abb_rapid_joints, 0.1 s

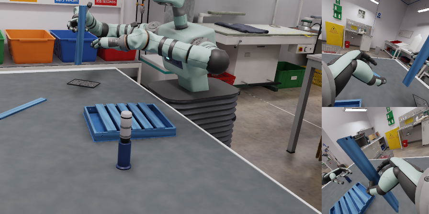R joints 81 61 -37 101 115 -48 76, 585 -42 312, -22 91 -36, 97 24 -1, 17, tips 14 18 91, 15 57 91, 5 38 53. L joints 70 88 -40 120 88 -29 95, 566 149 283, 12 -89 -44, -99 -8 -11, 29, tips 12 -11 105, 13 -68 105, 5 -37 62. Torso joints 129. Base. Camera 1020 1501 567, -46 -82 -35, -88 46 9
T_ROB_R: MoveAbsJ [80.7,61.1,-36.9,100.9,115.1,-48.4,75.9], vmax, fine, tool0;
T_ROB_R: g_MoveTo 16.9;
T_ROB_R: Set_thumb [13.6,18.2,91.1];
T_ROB_R: Set_index [14.6,57.4,91.4];
T_ROB_R: Set_middle [5.2,37.9,53.0];
T_ROB_L: MoveAbsJ [70.5,88.0,-39.6,120.5,87.6,-28.7,94.9], vmax, fine, tool0;
T_ROB_L: g_MoveTo 28.8;
T_ROB_L: Set_thumb [12.3,-10.8,105.0];
T_ROB_L: Set_index [12.9,-67.6,105.4];
T_ROB_L: Set_middle [5.3,-36.8,62.1];
Set_torso [128.5];
Set_base [0.0,0.0,0.0];

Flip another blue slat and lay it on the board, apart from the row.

T_ROB_R: MoveAbsJ [77.5,57.5,-35.1,101.5,113.2,-40.9,76.2], vmax, fine, tool0;
T_ROB_R: g_MoveTo 2.2;
T_ROB_R: Set_thumb [13.0,23.9,89.1];
T_ROB_R: Set_index [16.1,49.6,87.9];
T_ROB_R: Set_middle [5.2,37.9,52.9];
T_ROB_L: MoveAbsJ [64.6,84.8,-34.3,123.9,69.3,-26.7,116.1], vmax, fine, tool0;
T_ROB_L: g_MoveTo 28.9;
T_ROB_L: Set_thumb [12.4,-10.7,105.0];
T_ROB_L: Set_index [12.8,-67.5,105.6];
T_ROB_L: Set_middle [5.4,-36.9,62.5];
Set_base [0.0,-0.2,0.0];
